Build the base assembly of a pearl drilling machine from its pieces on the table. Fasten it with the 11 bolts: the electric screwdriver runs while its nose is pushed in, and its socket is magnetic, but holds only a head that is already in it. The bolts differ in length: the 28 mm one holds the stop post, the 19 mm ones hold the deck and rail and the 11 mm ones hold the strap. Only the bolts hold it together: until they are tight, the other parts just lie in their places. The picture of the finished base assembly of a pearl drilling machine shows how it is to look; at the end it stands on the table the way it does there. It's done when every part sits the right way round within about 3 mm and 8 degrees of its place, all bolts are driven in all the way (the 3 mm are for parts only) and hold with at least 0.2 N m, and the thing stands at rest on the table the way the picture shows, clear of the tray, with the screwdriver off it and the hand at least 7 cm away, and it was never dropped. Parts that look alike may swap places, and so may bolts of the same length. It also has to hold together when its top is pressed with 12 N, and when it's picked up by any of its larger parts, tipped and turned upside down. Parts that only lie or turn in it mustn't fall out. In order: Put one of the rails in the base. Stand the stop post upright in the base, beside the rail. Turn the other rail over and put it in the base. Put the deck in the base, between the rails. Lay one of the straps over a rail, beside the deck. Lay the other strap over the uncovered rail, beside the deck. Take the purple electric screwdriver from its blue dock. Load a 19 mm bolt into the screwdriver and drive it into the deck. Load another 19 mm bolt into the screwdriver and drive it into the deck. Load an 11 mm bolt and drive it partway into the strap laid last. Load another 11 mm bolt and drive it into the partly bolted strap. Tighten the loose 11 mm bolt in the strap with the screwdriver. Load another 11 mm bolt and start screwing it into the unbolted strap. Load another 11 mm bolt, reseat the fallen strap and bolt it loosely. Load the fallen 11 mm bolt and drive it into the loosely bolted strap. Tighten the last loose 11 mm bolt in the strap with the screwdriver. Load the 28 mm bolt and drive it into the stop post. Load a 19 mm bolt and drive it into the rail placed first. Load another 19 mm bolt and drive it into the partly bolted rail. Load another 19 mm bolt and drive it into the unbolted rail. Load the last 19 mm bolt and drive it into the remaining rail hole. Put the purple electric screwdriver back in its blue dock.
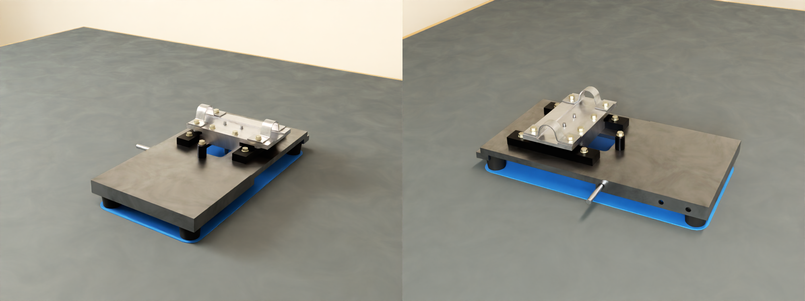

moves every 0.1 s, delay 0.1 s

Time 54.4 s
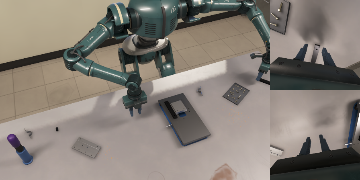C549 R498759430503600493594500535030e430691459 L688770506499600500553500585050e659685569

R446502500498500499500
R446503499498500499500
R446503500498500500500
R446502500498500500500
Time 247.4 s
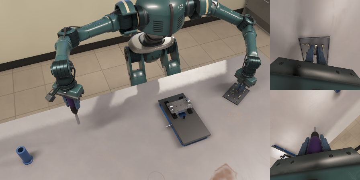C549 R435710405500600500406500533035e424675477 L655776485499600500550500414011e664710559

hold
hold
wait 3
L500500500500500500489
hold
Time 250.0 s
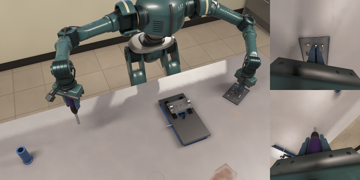C549 R435710405500600500406500533035e424675477 L655776485499600500550500414003e664710559

R520497508500498500500
R534496512500496500500
R544495515500495500500
R549494517500495500500 L500496500
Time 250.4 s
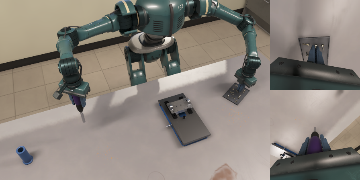C549 R443709408500600499405500530035e424675478 L655776485499600500550500414003e664710559

R551493518501494500500 L499491500500501501500
R551493519501493499500 L496486499498508503500
R550493519500493499500 L492483497496517506500
R550493519500493500500e511493489 L484481494493527510500
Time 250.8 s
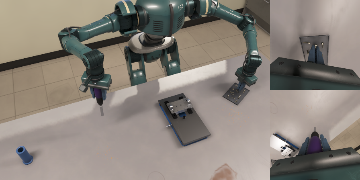C549 R465707416500600500402500521035e426675476 L654772484497600499546500411003e665708559

R550493518500493500500 L476481492489535513500
R551493517500493499500 L472483490486538513500
R552494518501493499500 L470486490484539513500
R551495518501492500500 L470488490481539512500
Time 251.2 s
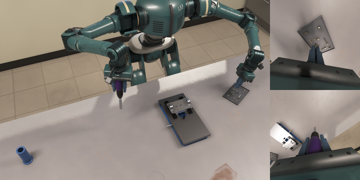C549 R486704424500600499401500511035e432672470 L644764481478597490501490401003e666707562

R551495518500492500500 L471489491478538511500
R551496519500492500500 L472489491476536509500
R550496519500492500500e531490482 L472490491474535508500
R550497518500493499500 L473490490472534507500
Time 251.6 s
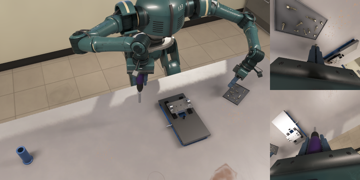C549 R509702432499600500400499499035e443669461 L632759477454587480453457423003e665708563

R550496518500493499500 L474490490470532507500
R550497517500492500500 L475490490467530506500
R551497517500492500500 L474490490465529505500
R551497518500493499500e544490490 L474490490464526504500
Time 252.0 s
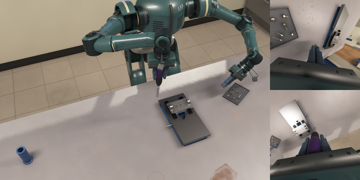C549 R530701439500600500401500488035e460665453 L620754473434569471434428479003e663713564

R550496518500493499500 L474489491463524503500
R550496518500493500500 L474489491461522502500
R552497519500493500500 L473490491459519502500
R552498519500494499500 L472490490458516502500
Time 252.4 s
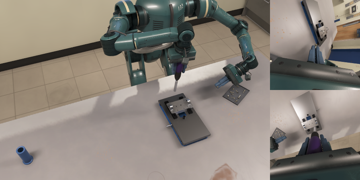C549 R553700447500600500403500477035e480662450 L609750469419548465441432543003e658722563

R551499519500494499500 L471490490458514502500
R547501517499494500500 L471492490460512501500
R543503515499495500500 L471493489463508500500
R533505511500496499500 L474495490471505500500
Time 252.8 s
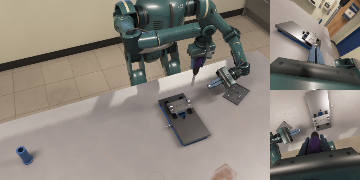C549 R575700455499600500405499468035e502660452 L596746464410522462457471586003e648734561

R523506508 L477497491481503500500
R512508504500499499500 L481498493491501500500
R505509502 L485499495497500500500
L492499498
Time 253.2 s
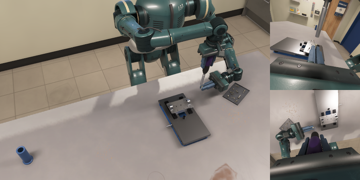C549 R586703459500600500407500464035e512662455 L586744460408509461461499592003e640741557

R500501500
hold
hold
R499499500
hold
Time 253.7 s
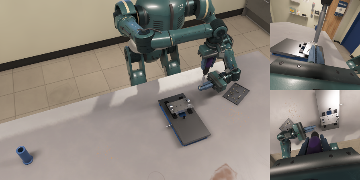C549 R586705459500600500407500464035e512663455 L584744460408509461461500592003e640742556

hold
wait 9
R499500502
R498501503
R499502502
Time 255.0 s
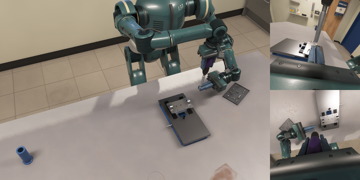C549 R586705460500600500407500464035e512663455 L584744460408509461461499592003e640742556

R500503501
R500504501
R499504501
R499504500
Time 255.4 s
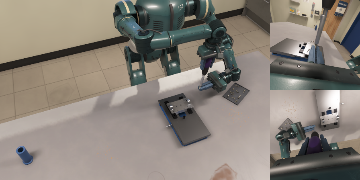C549 R585707460500600500407500464035e511663454 L584744460408509461461499592003e640742556

R500503500
R500503501
R500502501
R500502501
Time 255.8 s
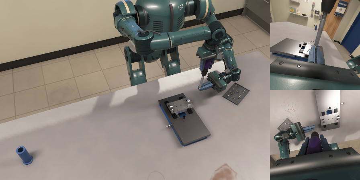C549 R585708460500600500407500464035e511664454 L584744460408510461461499592003e640742556

R500502500
R500503500
hold
R499503500
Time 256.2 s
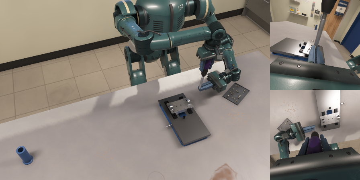C549 R585709460500600500407500464035e511664454 L584744460408510461461499592003e640742556

R499504500
R500504500
hold
R501500500
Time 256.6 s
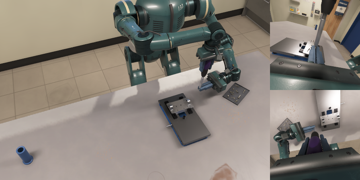C549 R585709460500600500407500464035e511665454 L584744460408510461461499592003e640741556

R500498500
R500498500
hold
hold
hold
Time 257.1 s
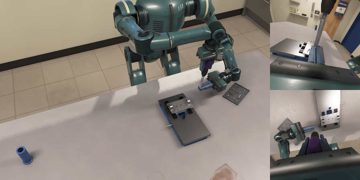C549 R585709460500600500407500464035e511664454 L584744460408510461461500592002e640742556

hold
hold
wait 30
L500500500500500500514
L500500500500500500511
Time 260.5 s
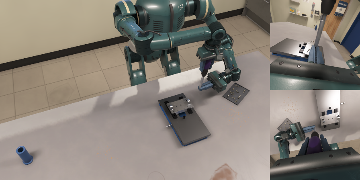C549 R585709460500600500407500464035e511664454 L584744460408509461461499592002e640742556

hold
hold
hold
R497498499e497496500 L505500502
R492497497 L513500505501500500500
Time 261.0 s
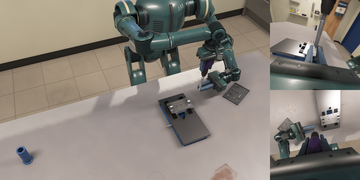C549 R585709460500600500407500464035e511665454 L585744460408509461461499592013e640742556

R485497492 L520503507510499498500
R479498486 L523506507522497495500
R473503476 L526508507533493493500
R470510467500500501500 L530510508539489491503
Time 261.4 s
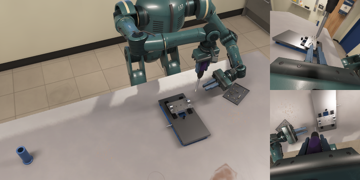C549 R578708456501600500407501464035e505664452 L593746463410522462458481589013e646737559

R472517467 L531512507542485490500
R478521473 L531512506542482490495
R486521483 L531513506540478489500
R493518491 L530513506537475487500
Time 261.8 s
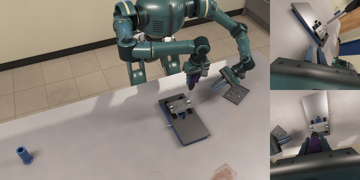C549 R567716443500600500407500464035e494669449 L607751466425558468435444551011e658722558

R497514496 L530514506535473487500
R499510499 L530514506533470486500
R500505500 L531514506530467484500
R500501500 L531514506527466483500
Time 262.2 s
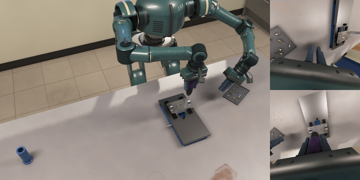C549 R566722441500600500407500464035e492672448 L620757468452585479415449489011e662714554

L531515505523465482500
L530517505520464481500
L526518505515467483500
L520518504511473485500
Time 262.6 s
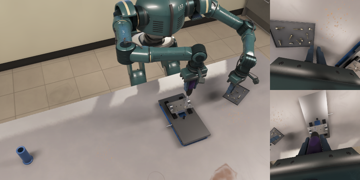C549 R566723441500600500407500464035e492672448 L633764470485599493426484434011e662711548

L513516503507482489500
L506513501503491494500
L502508500
R500499501
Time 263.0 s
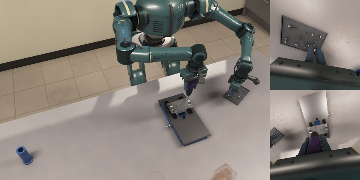C549 R566723441500600500407500464035e492672448 L638771471499600500442499418011e660713544

L500501500500500500500
hold
hold
hold
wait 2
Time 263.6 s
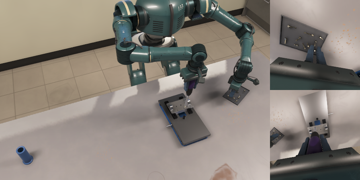C549 R566723441500600500407500464035e492672448 L638771471499600500442499418011e659713543

hold
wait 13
R499501501
R497503503
R497504503
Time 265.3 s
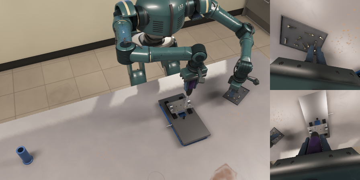C549 R566723441500600500407500464035e491673448 L638771471499600500442499418011e659713543

R499503501
R501502500
R501502500
hold
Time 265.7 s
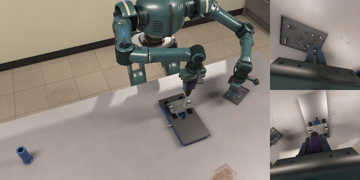C549 R565725442500600500407500464035e491673448 L638771471499600500442499418011e659713543

R500501500
R500501500
R500502500
R500502500
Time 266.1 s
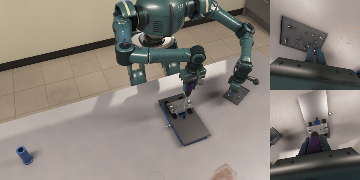C549 R565725442500600500407500464035e491674448 L638771471499600500442499418011e659713543

R500502500
R500501500
hold
hold
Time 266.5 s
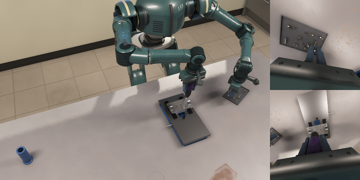C549 R565727442500600500407500464035e491674448 L638771471499600500442499418011e659713543

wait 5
R499502500
R499506500
R499509501
R499508501
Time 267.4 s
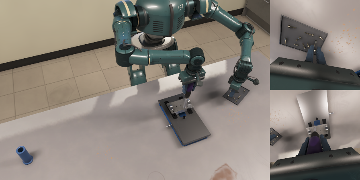C549 R565728442500600500407500464035e490675448 L638771471499600500442499418011e659713543

R499509500
R499508500
hold
L500500500
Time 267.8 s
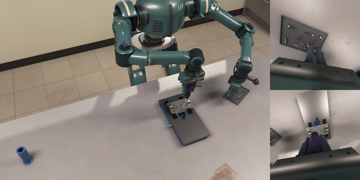C549 R565729442500600500407500464035e490676448 L638771471499600500442499418011e659713543

hold
hold
hold
hold
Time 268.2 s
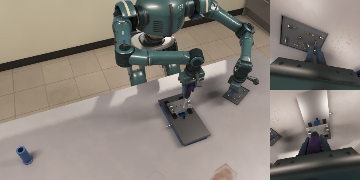C549 R565729442500600500407500464035e490676448 L638771471499600500442499418011e659713544

hold
hold
R499506500
hold
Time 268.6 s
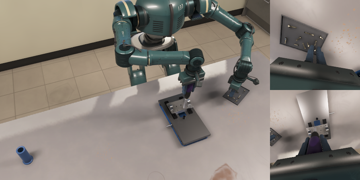C549 R565730442500600500407500464035e490676448 L638771471499600500442499418011e660713544

hold
R499506500
hold
R499506500
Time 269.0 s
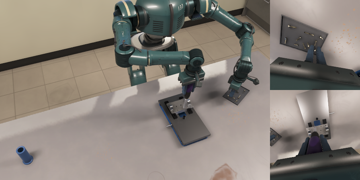C549 R565730442500600500407500464035e490676448 L638771471499600500442499418011e660713544

hold
R499506500
R499507500
hold
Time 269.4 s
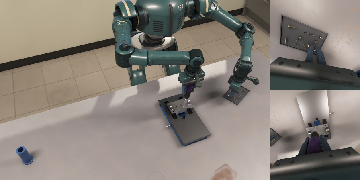C549 R565730442500600500407500464035e490676448 L638771471499600500442499418011e660713544

hold
hold
hold
hold
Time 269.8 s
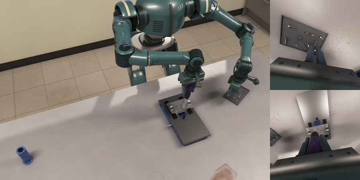C549 R565730442500600500407500464035e490676448 L638771471499600500442499418011e660713544

hold
hold
hold
R499506500
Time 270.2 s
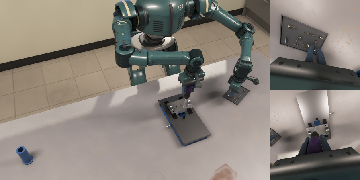C549 R565730442500600500407500464035e490676448 L638771471499600500442499418011e660713544

hold
R499506500
hold
R499507500
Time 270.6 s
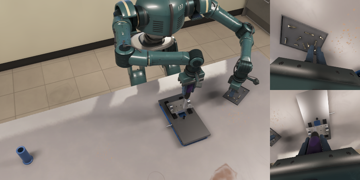C549 R565730442500600500407500464035e490676448 L638771471499600500442499418011e660713544

hold
hold
hold
hold
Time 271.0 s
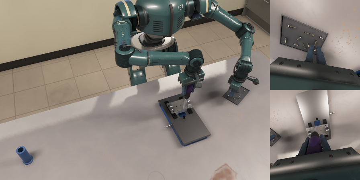C549 R565731442500600500407500464035e490677448 L638771471499600500442499418011e660713544

hold
hold
hold
hold
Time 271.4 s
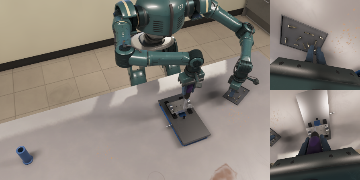C549 R565731442500600500407500464035e490677448 L638771471499600500442499418011e660713544

R499506500
hold
hold
L501501499
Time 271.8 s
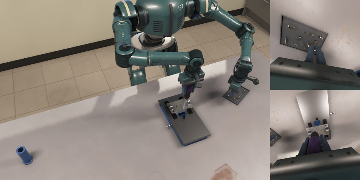C549 R565731442500600500407500464035e490677448 L638771471499600500442499418011e660713544

L502503498
L503504498
L503504498
L502504499
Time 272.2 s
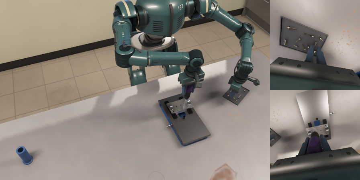C549 R565731442500600500407500464035e490677448 L639772471499600500442499418011e659713543

L501505499
L500506500
L500506500
L500505500
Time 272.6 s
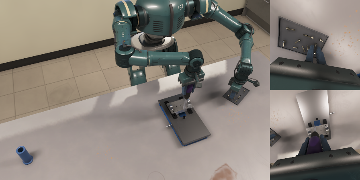C549 R565731442500600500407500464035e490677448 L639774471499600500442499418011e659714543

L500504500
L500504500
L500504499
L500500500
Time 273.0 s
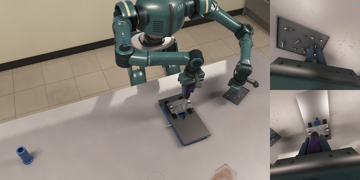C549 R565731442500600500407500464035e490677448 L639776471499600500442499418011e659715543

hold
hold
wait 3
L500501499500500500489
R499507500
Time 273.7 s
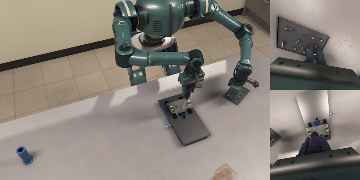C549 R565731442500600500407500464035e490677448 L639776471499600500442499418011e659715543

L500501499
hold
hold
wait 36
R499505500 L501499499
